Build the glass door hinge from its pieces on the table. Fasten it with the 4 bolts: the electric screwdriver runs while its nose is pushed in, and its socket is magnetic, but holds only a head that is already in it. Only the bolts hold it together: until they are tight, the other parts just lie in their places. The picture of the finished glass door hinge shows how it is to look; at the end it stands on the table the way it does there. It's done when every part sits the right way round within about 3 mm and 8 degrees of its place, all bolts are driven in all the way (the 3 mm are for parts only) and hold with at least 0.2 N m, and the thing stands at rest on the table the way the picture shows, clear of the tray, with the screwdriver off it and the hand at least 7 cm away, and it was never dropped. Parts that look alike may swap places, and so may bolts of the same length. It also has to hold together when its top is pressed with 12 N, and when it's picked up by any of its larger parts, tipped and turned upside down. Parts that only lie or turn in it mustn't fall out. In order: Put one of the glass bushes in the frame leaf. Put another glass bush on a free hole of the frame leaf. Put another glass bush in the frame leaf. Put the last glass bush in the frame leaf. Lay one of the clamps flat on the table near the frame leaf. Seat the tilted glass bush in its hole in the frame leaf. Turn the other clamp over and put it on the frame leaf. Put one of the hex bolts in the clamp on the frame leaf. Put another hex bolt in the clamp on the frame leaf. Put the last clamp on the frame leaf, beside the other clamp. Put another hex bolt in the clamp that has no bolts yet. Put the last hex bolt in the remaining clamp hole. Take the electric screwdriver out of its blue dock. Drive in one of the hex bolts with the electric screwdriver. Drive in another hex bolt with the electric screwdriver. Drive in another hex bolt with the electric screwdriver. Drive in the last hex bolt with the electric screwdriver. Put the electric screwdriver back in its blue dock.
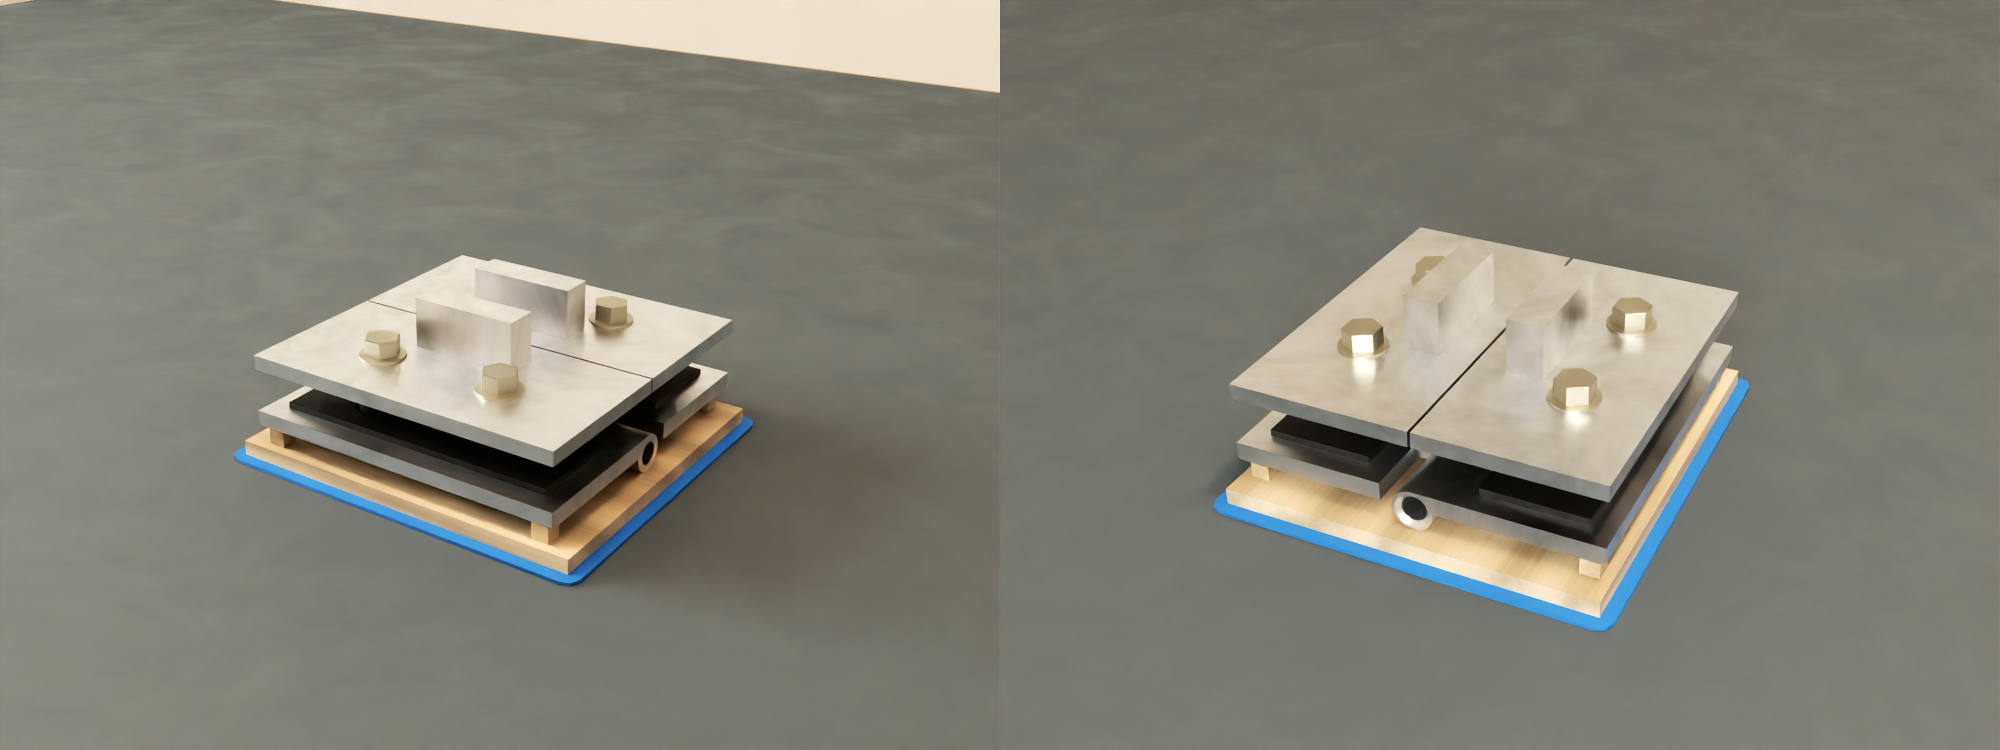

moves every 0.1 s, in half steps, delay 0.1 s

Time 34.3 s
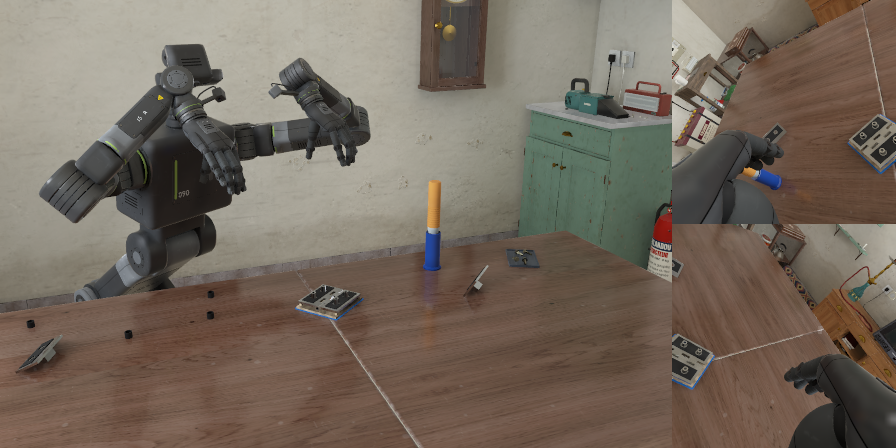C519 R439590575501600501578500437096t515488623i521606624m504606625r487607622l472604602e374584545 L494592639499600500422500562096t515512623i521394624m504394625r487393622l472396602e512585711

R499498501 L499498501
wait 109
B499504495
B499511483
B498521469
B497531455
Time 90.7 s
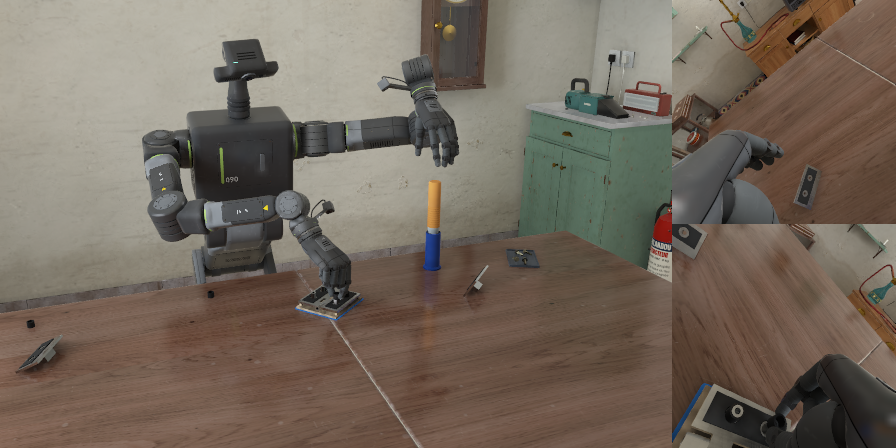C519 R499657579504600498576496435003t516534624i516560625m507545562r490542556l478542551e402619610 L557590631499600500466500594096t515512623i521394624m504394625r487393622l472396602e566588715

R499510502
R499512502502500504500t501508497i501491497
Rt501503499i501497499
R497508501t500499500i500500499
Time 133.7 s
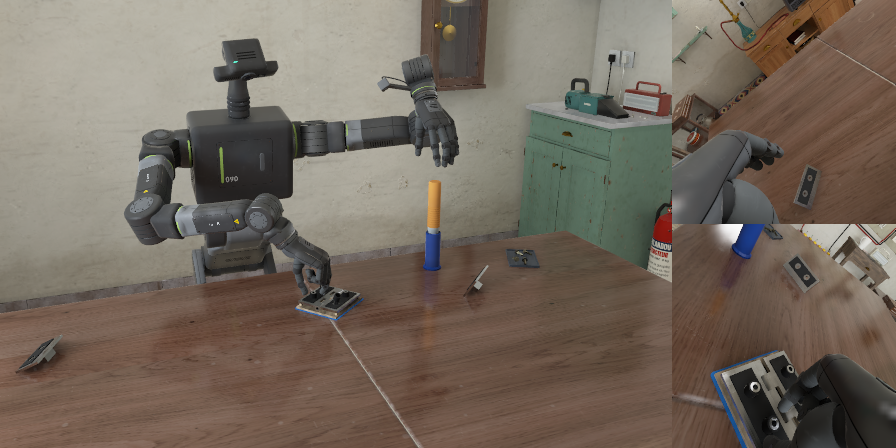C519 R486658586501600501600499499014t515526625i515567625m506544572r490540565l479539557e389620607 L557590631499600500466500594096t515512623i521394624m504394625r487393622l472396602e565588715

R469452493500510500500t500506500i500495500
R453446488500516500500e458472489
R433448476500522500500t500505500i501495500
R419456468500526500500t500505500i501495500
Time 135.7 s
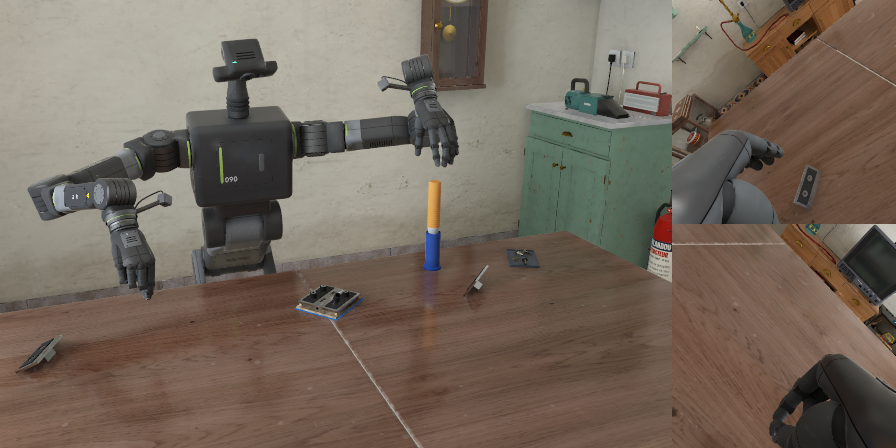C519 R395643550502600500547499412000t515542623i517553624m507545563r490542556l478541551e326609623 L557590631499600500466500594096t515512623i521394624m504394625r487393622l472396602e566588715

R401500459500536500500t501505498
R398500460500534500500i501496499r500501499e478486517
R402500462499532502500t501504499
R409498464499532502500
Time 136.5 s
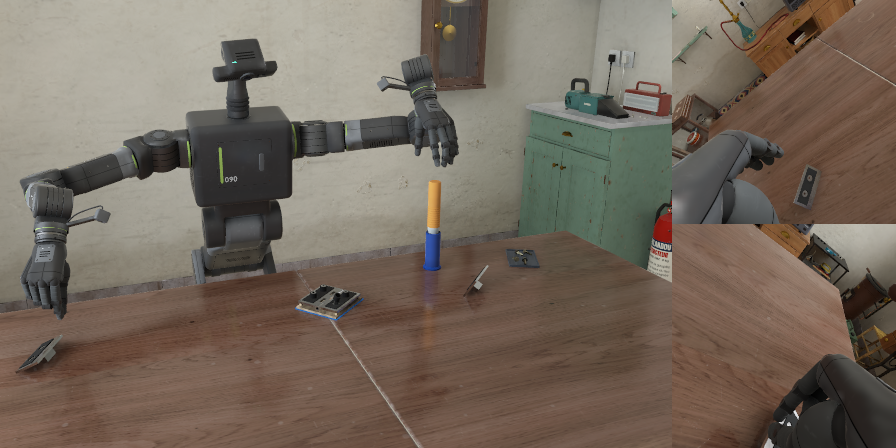C519 R359645535502600500507500400000t515538625i516556626m506543571r490540563l479540557e320607628 L557590631499600500466500594096t515512623i521394624m504394625r487393622l472396602e566588715

R455508485499516502500r500500502
R471506490500510500500
R484504495
hold
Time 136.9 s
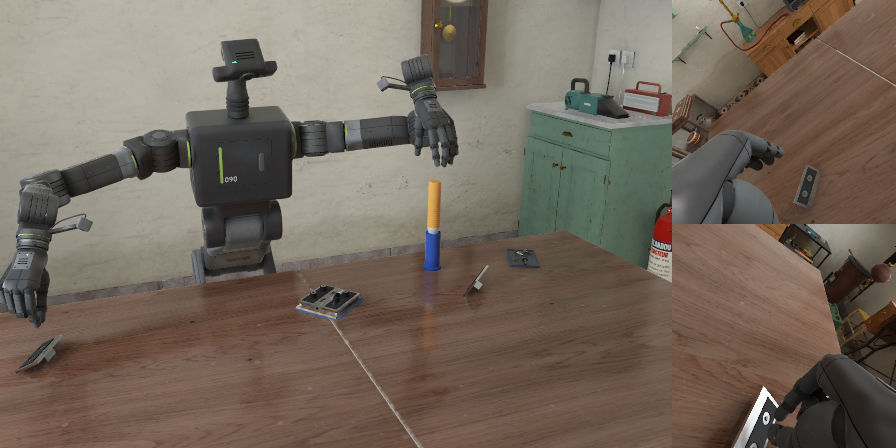C519 R350647532502600500496500400000t515538625i516556626m506543574r490540566l479539560e320607628 L557590631499600500466500594096t515512623i521394624m504394625r487393622l472396602e566588715

hold
hold
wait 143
R502504501
R503514499
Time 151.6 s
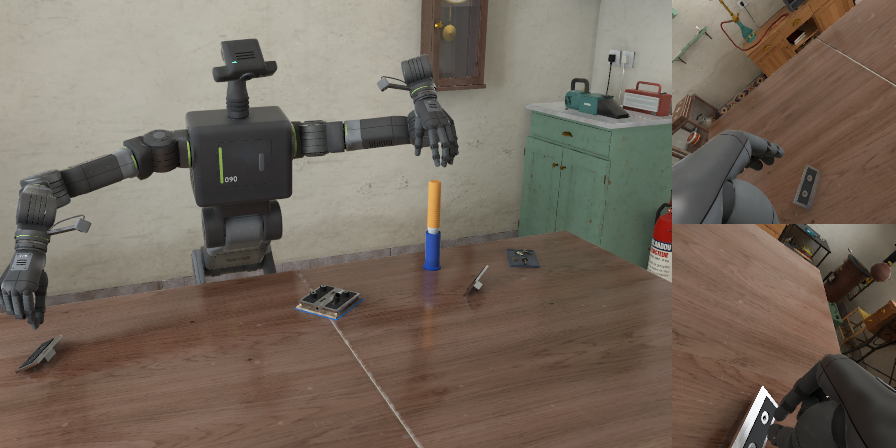C519 R350647532502600500497500400000t515538625i516556626m506543574r490540566l479539560e320607628 L557590631499600500466500594096t515512623i521394624m504394625r487393622l472396602e566588715

R508528498499502502500
R513538498
R513536498
R508528498
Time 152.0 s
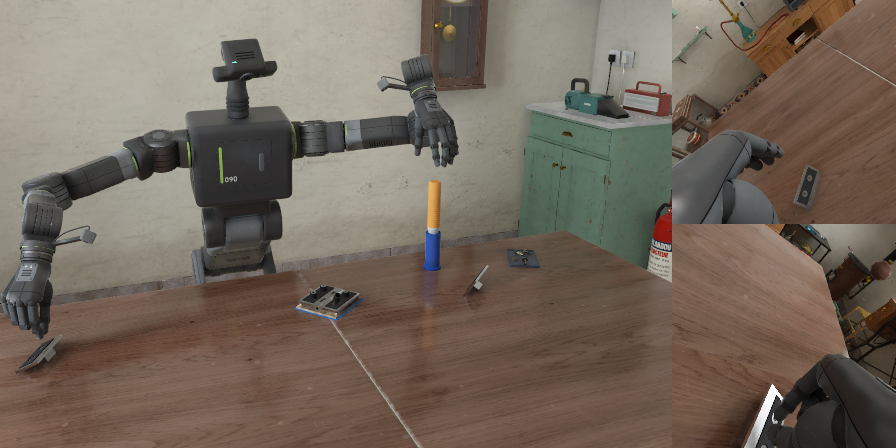C519 R352654531501600500496500400000t515538625i516556626m506543574r490540566l479539560e321609627 L557590631499600500466500594096t515512623i521394624m504394625r487393622l472396602e566588715

R504518500
R502512504
R503508502
R505508503e501496498
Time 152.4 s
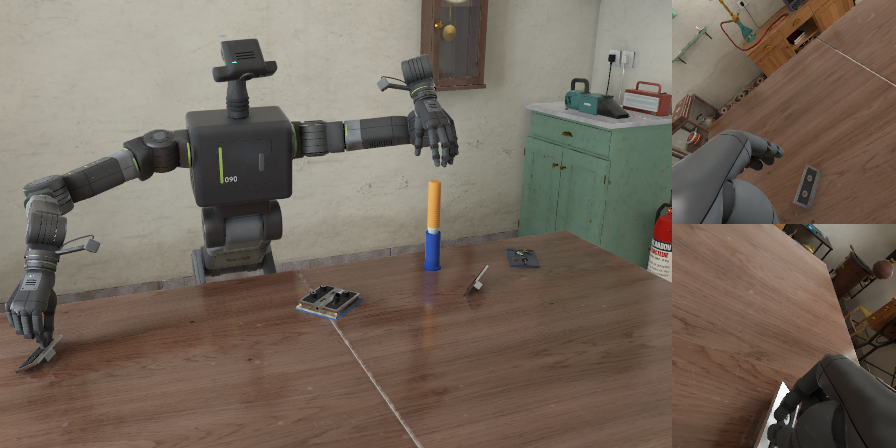C519 R353658531501600499496499400000t515538625i516556626m506543574r490540566l479539560e322611627 L557590631499600500466500594096t515512623i521394624m504394625r487393622l472396602e566588715

R509506501
R509504501
R511506502
R509506501
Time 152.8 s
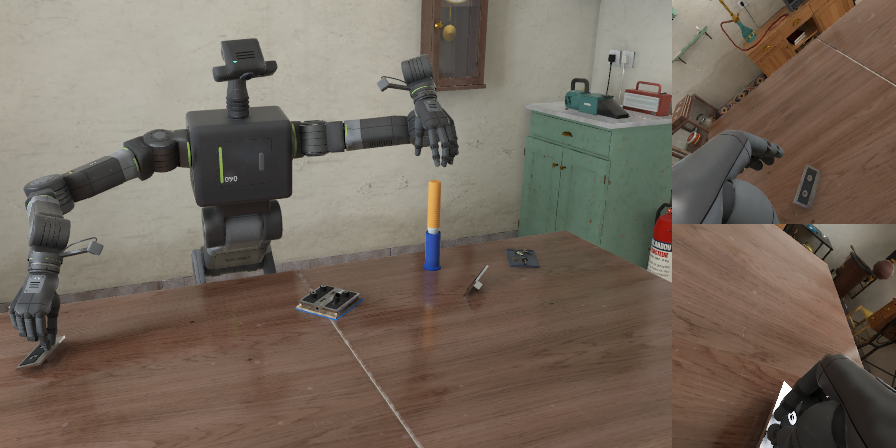C519 R355659531501600499496499400000t515538625i516556626m506543574r490540566l479539560e322611626 L557590631499600500466500594096t515512623i521394624m504394625r487393622l472396602e565588715

R509506501t499499499
R508504502
R511504502
R512504500
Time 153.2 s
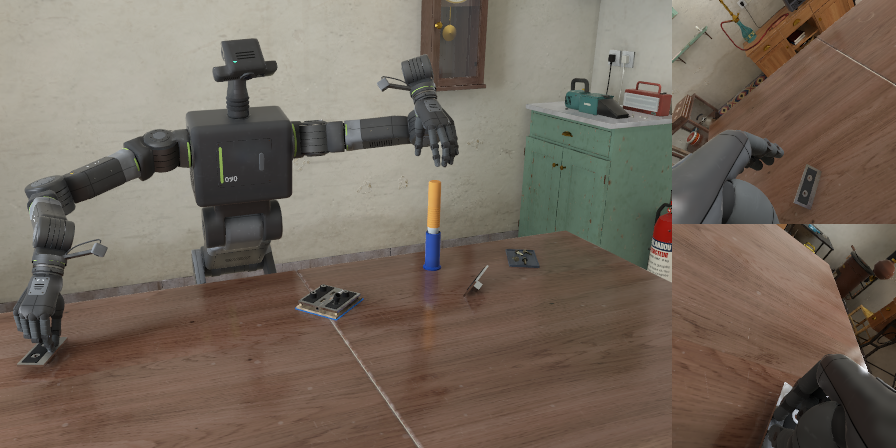C519 R357660531501600499496499400000t514537624i516556626m506543574r490540566l479539560e323611626 L557590631499600500466500594096t515512623i521394624m504394625r487393622l472396602e566588715

R512506500
R509508501t502500501
R509510501t504501501
R508512502
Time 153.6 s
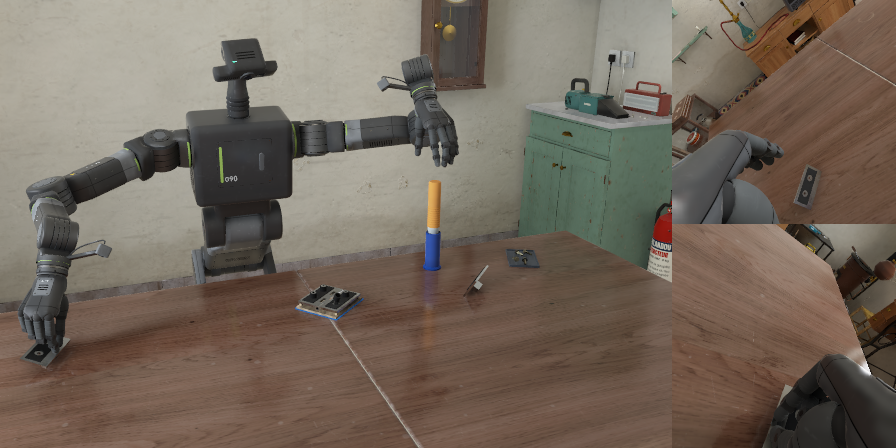C519 R360661530501600499496499400000t515537624i516556626m506543574r490540566l479539560e324612625 L557590631499600500466500594096t515512623i521394624m504394625r487393622l472396602e565588715

R506512501
R503510502
R503506502t499500500
R505506503
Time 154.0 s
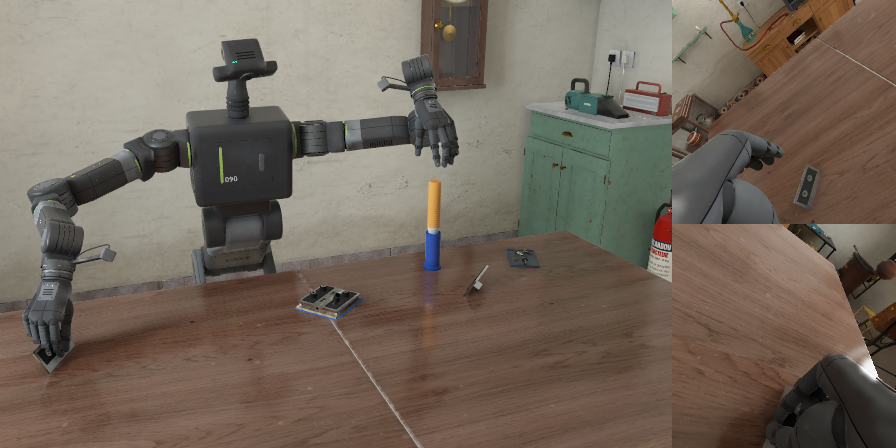C519 R361663530501600499496500400000t517538625i516556626m506543574r490540566l479539560e325613625 L557590631499600500466500594096t515512623i521394624m504394625r487393622l472396602e566588715

R506504501t498499500
R511504502
R511502502t498499500
R513502501
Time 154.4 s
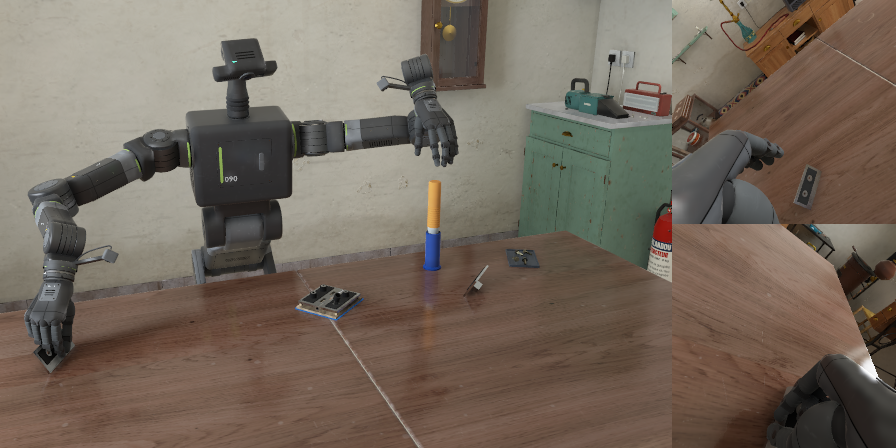C519 R362663530501600499495499400000t516537624i516556626m506543574r490540566l479539560e325613624 L557590631499600500466500594096t515512623i521394624m504394625r487393622l472396602e565588715

hold
R508504502501498498500
Rr500501500
R503506502
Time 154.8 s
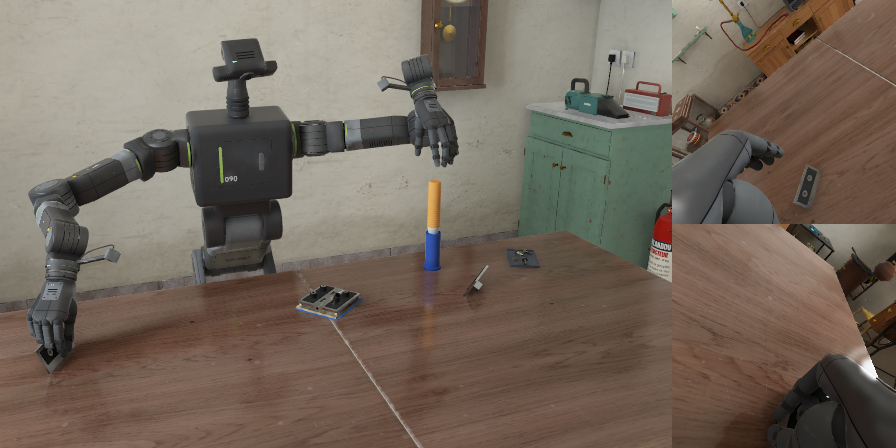C519 R363663530501600498495498400000t515537624i516556626m506543574r490540566l479539560e326613624 L557590631499600500466500594096t515512623i521394624m504394625r487393622l472396602e565588715

hold
Rr499500500
hold
hold
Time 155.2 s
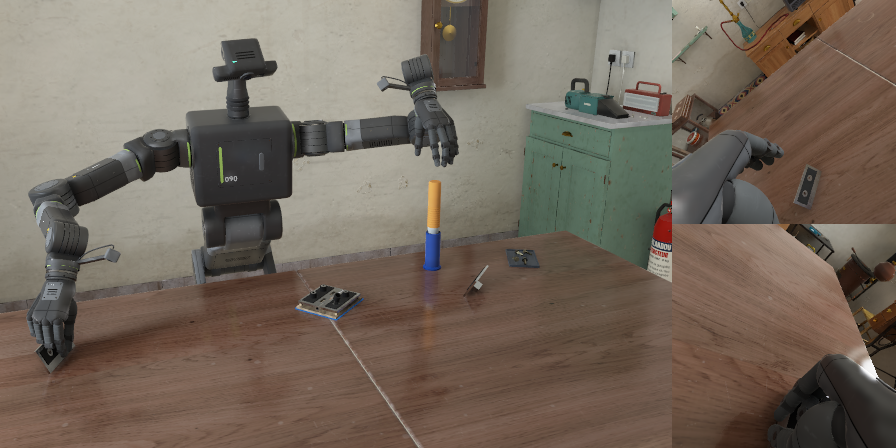C519 R363663530501600498495498400000t515537624i516556626m506543574r490540566l479539560e326613624 L557590631499600500466500594096t515512623i521394624m504394625r487393622l472396602e566588715

hold
hold
Rr500500501
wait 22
Rr500501501
hold
hold
hold
hold
hold
Rr499500501
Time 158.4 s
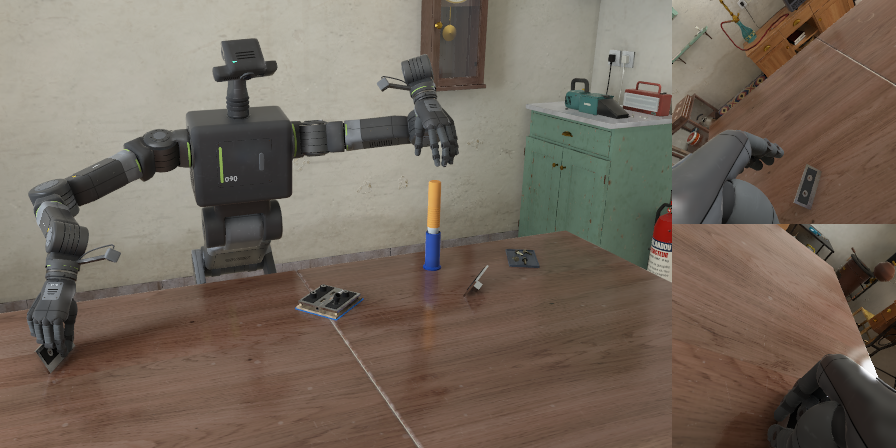C519 R363663530501600498495498400000t515537624i516556626m506543574r490541566l479539560e326613624 L557590631499600500466500594096t515512623i521394624m504394625r487393622l472396602e566588715

hold
hold
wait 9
Rr501500500
hold
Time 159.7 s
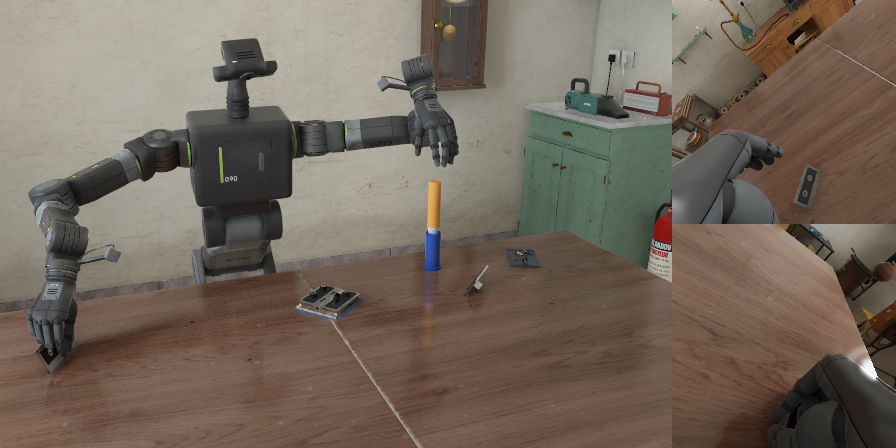C519 R363663530501600498495498400000t515537624i516556626m506543574r490540566l479539560e326613624 L557590631499600500466500594096t515512623i521394624m504394625r487393622l472396602e566588715

hold
hold
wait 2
Rr499500500
hold
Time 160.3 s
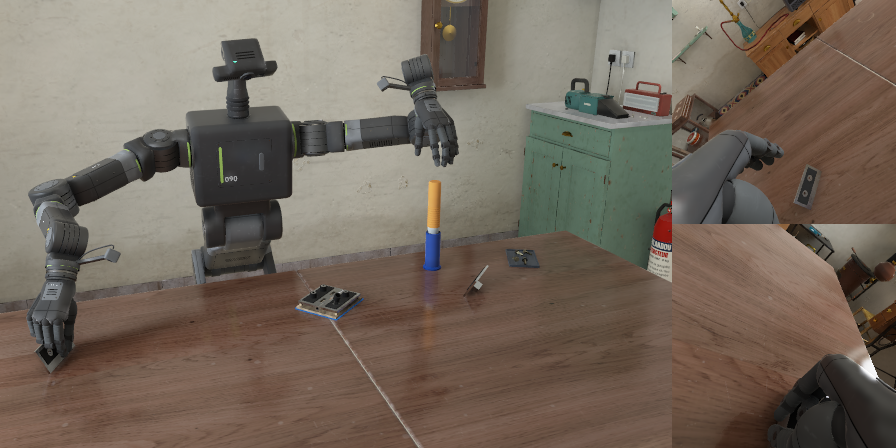C519 R363663530501600498495498400000t515537624i516556626m506543574r491540566l479539560e326613624 L557590631499600500466500594096t515512623i521394624m504394625r487393622l472396602e566588715

hold
hold
Rr499500501
hold
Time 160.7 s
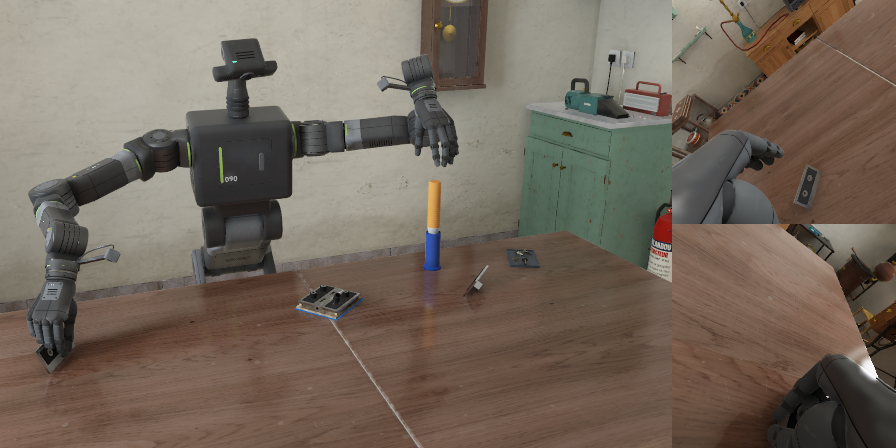C519 R363663530501600498495498400000t515537624i516556626m506543574r490540566l479539560e326613624 L557590631499600500466500594096t515512623i521394624m504394625r487393622l472396602e566588715

hold
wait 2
Rr500501500
hold
hold
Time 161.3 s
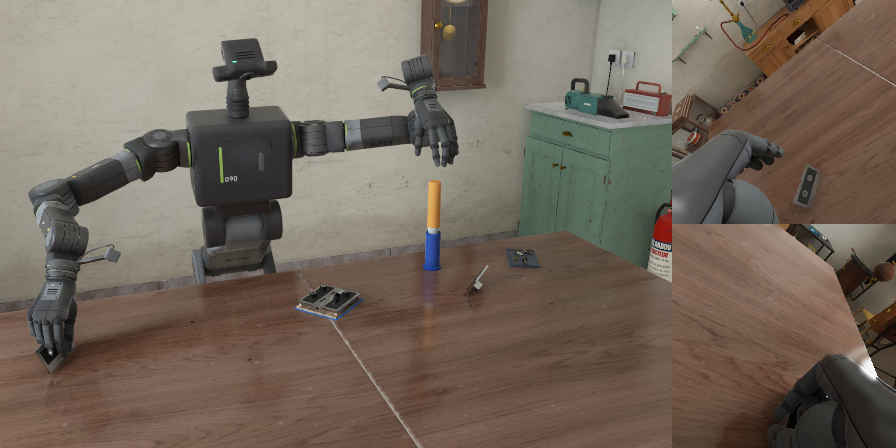C519 R363663530501600498495498400000t515537624i516556626m506543574r490540566l479539560e326613624 L557590631499600500466500594096t515512623i521394624m504394625r487393622l472396602e566588715

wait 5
R503504502r500500501
R505502503
R505496503
R505488503
R502478504t500495500i499505500
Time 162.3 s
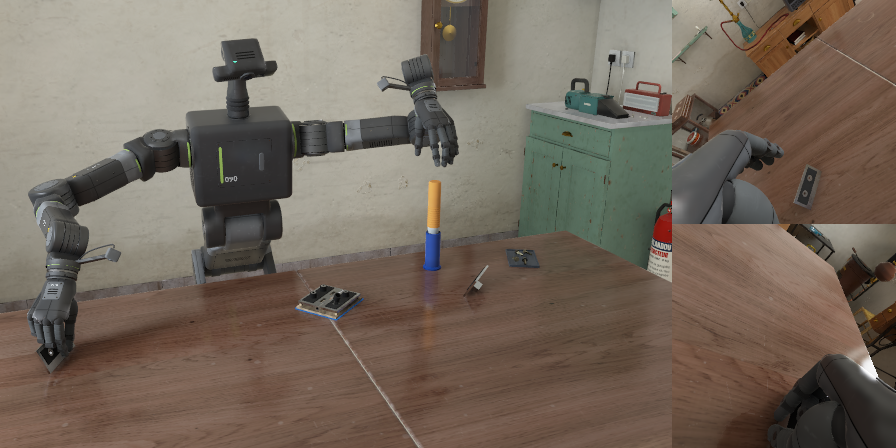C519 R363662530501600499496499400000t515537624i516556626m506543574r490540567l479539560e326613624 L557590631499600500466500594096t515512623i521394624m504394625r487393622l472396602e566588715

R497466505499500497500t500489500i499511500
R489458503500500496500t500485500i499516500
R483450501501500491500t500484500i499517500r500500499
R475454499499500486500
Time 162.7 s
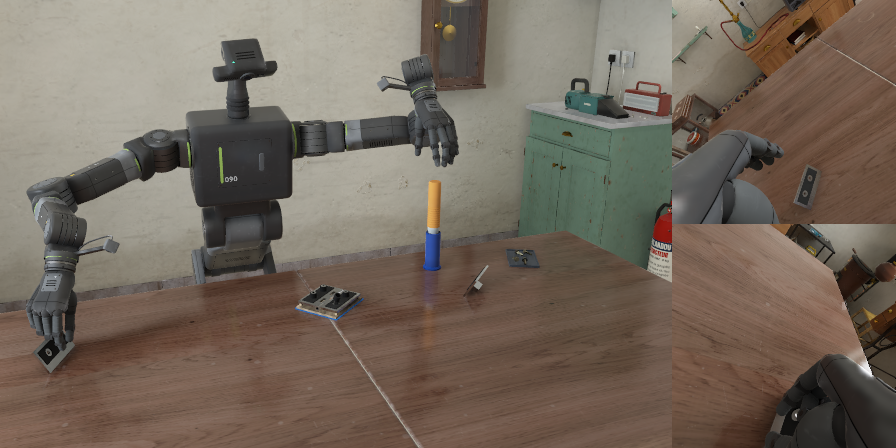C519 R363657531503600499496499400012t515528625i515566626m506543574r490540567l479539560e325611624 L557590631499600500466500594096t515512623i521394624m504394625r487393622l472396602e566588715

R462468501498500480500i500506500
R447484503499500474500
R437496504500500469500
R438500502499500471500
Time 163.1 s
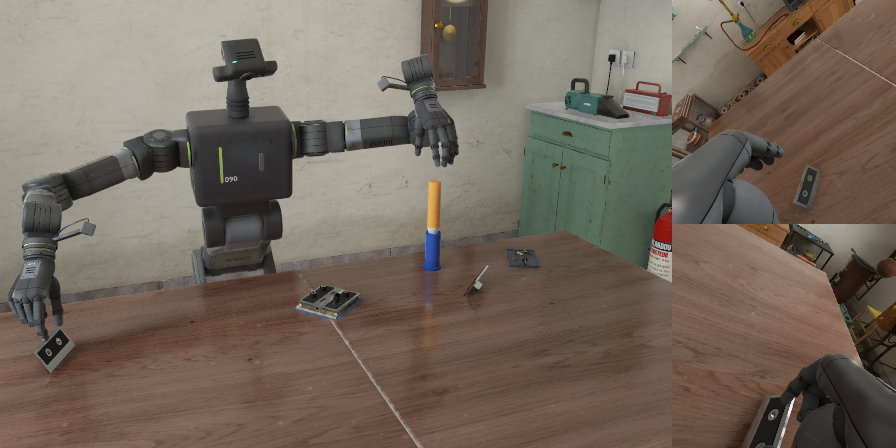C519 R355651531519598499496500400028t515517625i515577626m506543574r490540566l479539560e319609630 L557590631499600500466500594096t515512623i521394624m504394625r487393622l472396602e566588715

R450500502497500477500
R467500504499500486500
R485498502
hold
